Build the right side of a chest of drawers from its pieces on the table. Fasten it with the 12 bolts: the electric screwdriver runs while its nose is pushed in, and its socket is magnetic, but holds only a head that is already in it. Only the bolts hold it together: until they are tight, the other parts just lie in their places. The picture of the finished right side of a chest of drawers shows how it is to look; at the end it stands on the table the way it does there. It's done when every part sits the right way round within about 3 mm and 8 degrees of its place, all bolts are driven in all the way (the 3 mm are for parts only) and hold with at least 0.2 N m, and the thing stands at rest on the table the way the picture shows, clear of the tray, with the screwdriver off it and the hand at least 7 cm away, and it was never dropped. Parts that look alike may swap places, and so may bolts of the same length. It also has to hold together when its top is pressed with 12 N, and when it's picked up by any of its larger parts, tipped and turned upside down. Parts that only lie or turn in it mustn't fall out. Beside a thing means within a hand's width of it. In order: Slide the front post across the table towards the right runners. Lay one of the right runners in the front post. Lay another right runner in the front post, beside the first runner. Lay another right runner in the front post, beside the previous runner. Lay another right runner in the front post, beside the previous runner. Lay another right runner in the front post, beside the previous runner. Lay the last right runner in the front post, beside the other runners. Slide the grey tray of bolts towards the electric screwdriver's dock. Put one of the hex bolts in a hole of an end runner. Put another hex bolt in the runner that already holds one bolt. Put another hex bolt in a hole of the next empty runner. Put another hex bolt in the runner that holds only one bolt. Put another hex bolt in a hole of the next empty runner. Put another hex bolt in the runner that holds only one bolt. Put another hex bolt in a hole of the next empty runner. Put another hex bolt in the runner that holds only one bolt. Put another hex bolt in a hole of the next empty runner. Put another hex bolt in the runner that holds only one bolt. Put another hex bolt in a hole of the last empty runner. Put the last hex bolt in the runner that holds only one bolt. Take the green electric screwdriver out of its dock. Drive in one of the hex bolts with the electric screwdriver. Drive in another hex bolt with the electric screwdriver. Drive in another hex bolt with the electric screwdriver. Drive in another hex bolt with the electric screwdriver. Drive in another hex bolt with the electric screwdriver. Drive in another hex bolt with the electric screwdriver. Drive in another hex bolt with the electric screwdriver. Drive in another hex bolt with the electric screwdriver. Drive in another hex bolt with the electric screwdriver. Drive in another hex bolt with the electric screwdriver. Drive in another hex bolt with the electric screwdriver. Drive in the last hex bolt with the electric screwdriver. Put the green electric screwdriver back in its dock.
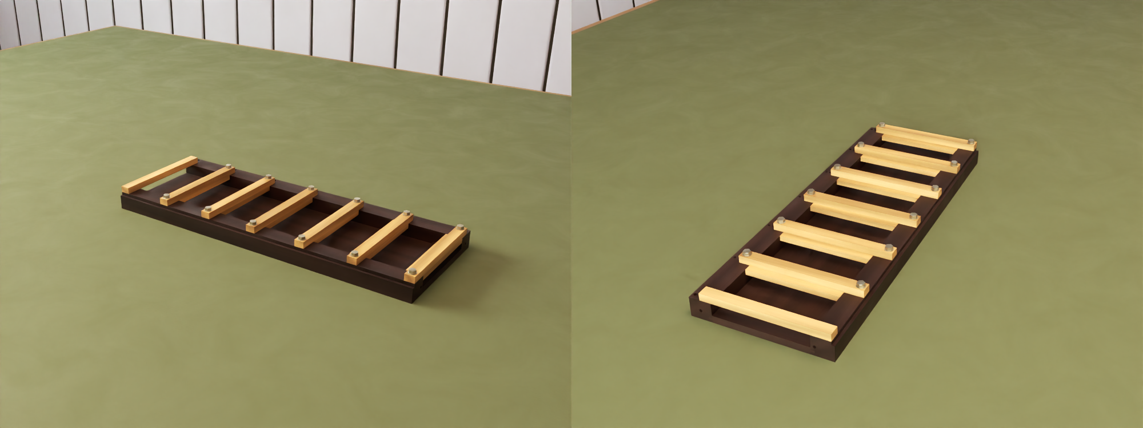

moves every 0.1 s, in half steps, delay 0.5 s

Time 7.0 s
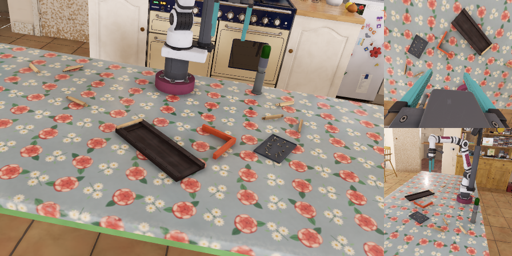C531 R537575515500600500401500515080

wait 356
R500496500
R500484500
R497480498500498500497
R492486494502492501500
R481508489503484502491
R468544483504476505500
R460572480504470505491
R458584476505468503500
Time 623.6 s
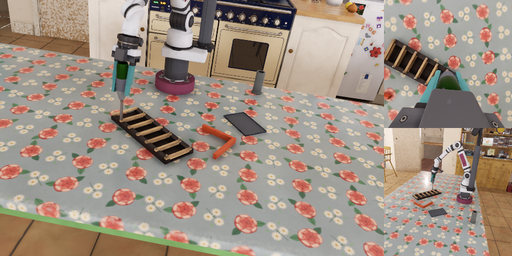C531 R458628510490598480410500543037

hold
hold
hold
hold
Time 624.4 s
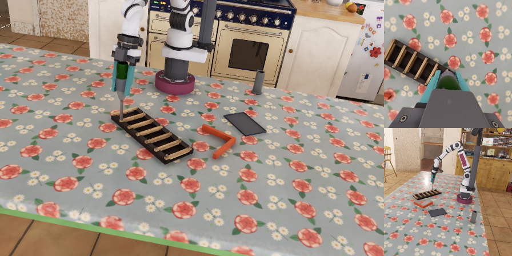C531 R458628510490598480410500543037

hold
hold
hold
hold
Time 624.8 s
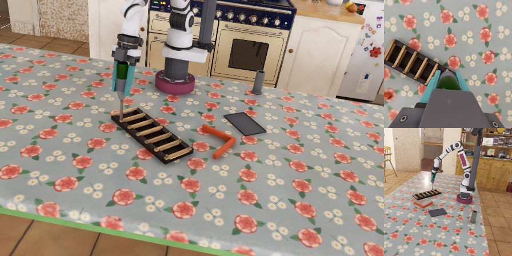C531 R458628510490598480410500543037

hold
hold
R500500500
R502496501
R506496499501500506500
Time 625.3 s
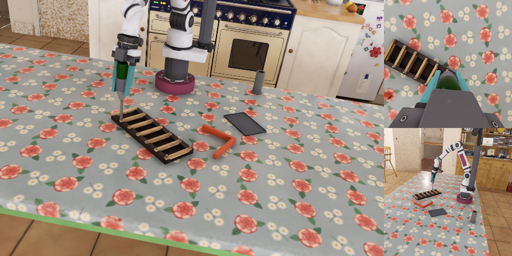C531 R458628510490598480410500543037

R512496496503500509500
R515498496505500513500
R519498494504500515500
R519498494504498515500
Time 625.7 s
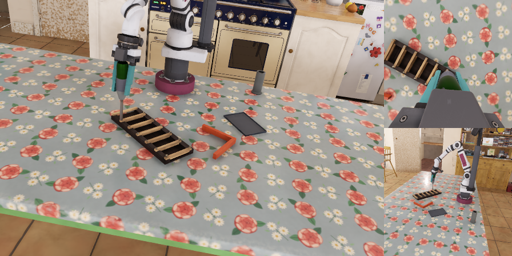C531 R458628510490598480410500543037

R517502492505498513500
R517500492507500514500
R519500494506500516500
R519502494504498515500
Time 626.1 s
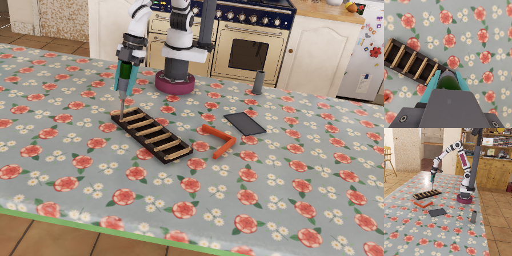C531 R461627509480597484410489543037

R518504495505498513500
R518504495505500513500
R518504495505500513500
R516502494505500513500
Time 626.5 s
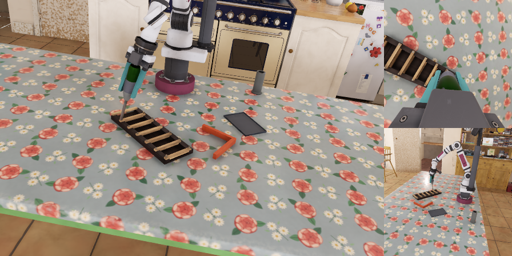C531 R464627508467594488413474542037

R512496496504500512500
R507484497502500508500
R503472499502500504500
R502464504501498496500
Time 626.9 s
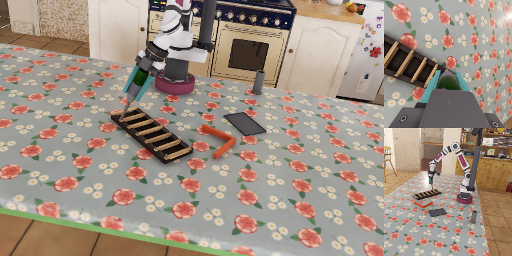C531 R468628507455589492417461540037

R502464511501498488500
R504474519500498478500
R506484526499496470500
R507488532497494469500
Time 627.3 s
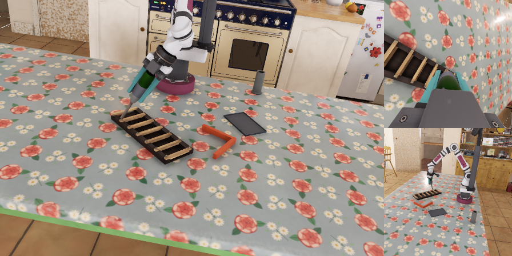C531 R470626506448585495420454539037

R508490534494494469500
R512492539490494472500
R514494543487494472500
R515500542487494477500
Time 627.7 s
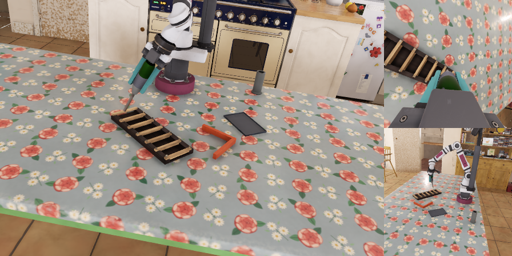C531 R471620509459591493414464538037

R514508536488496482500
R509516523494498491500
R502518508
R501512503
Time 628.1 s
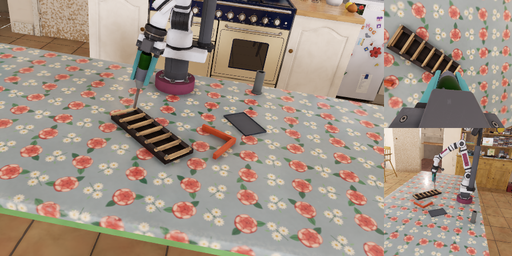C531 R473619517481597486407487534037

hold
R500498500
hold
hold
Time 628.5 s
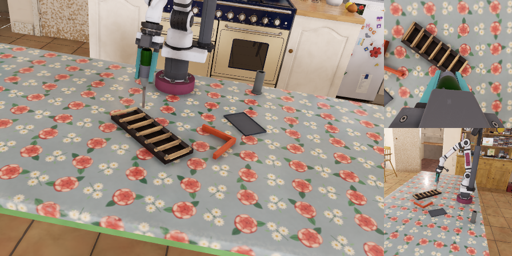C531 R475622523492597478405500532037

hold
hold
hold
hold
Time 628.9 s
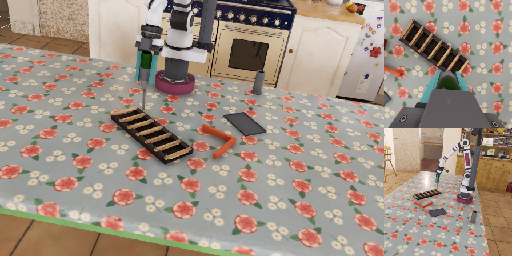C531 R475623523492597479405500532037

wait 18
R502500504
R504504508
R504504508
R504504505
R501504503
R498504499
R499504497
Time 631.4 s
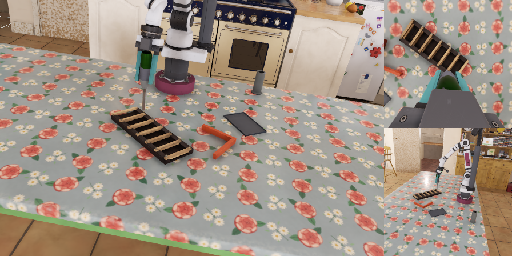C531 R476623524492597479405500532037

hold
R500502500
R499502502
hold
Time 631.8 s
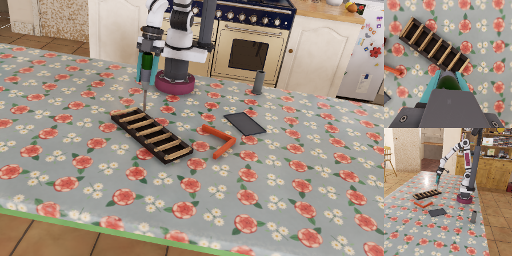C531 R476625525492597479405500532037

R499502502
hold
R500502500
hold
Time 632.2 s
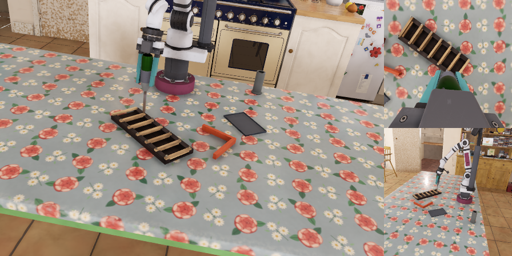C531 R476626525492597479405499532037

R500504500
hold
R500504500
R500504500
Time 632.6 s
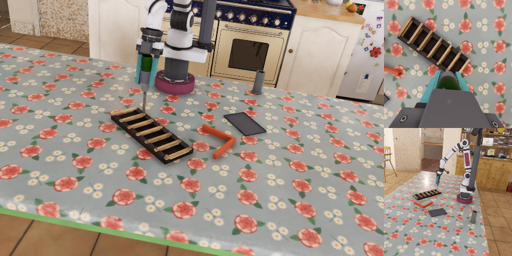C531 R476626525492597479405500532037

R500506500
hold
hold
hold
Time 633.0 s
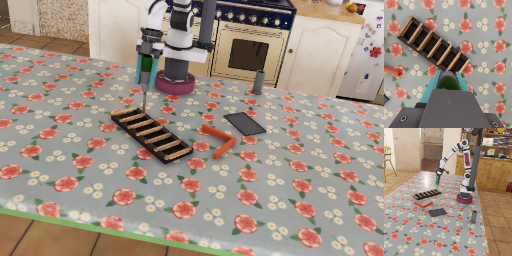C531 R476626525492597479405500532037

hold
hold
hold
hold
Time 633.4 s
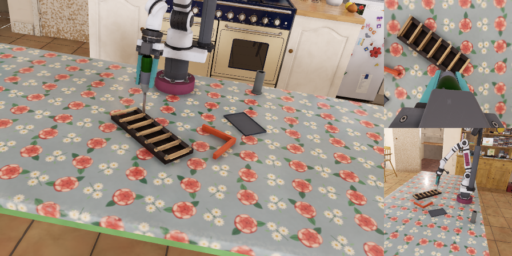C531 R476627525492597479405500532036

hold
R500504500
hold
hold
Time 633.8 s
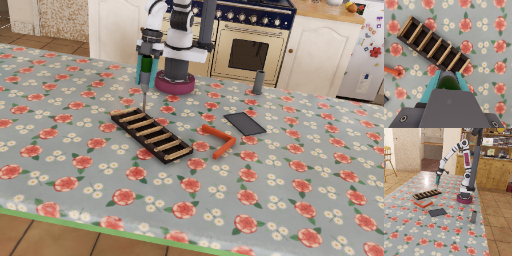C531 R476627525492597479405500532037

hold
hold
hold
hold
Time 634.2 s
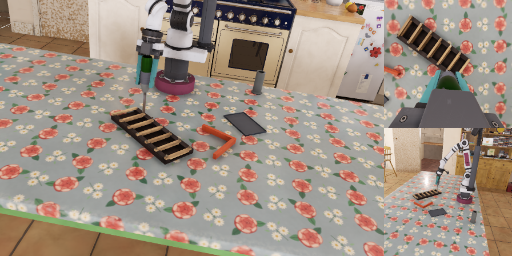C531 R476627525492597479405500532037

hold
hold
hold
hold
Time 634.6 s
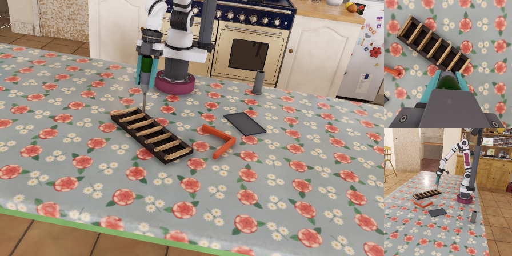C531 R476627525492597479405500532037

hold
hold
hold
hold
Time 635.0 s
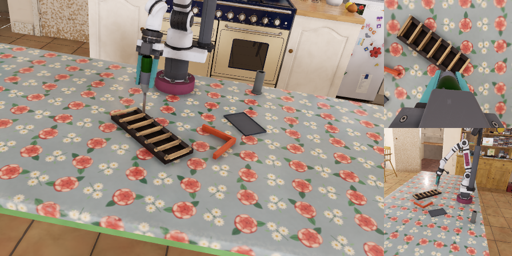C531 R476627525492597479405500532037

R500504500
R500506500
hold
hold
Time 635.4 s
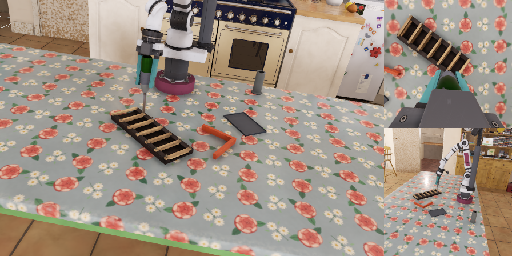C531 R476627525492597479405500532037

R500506500
hold
hold
hold
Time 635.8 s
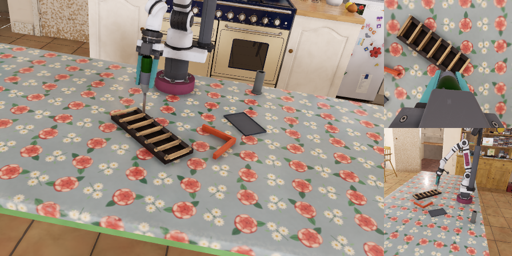C531 R476627525492597479405500532037

hold
hold
R500506500
hold
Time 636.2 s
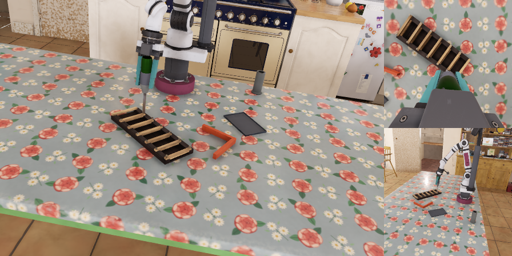C531 R476627525492597479405500532037

hold
hold
hold
R500506500
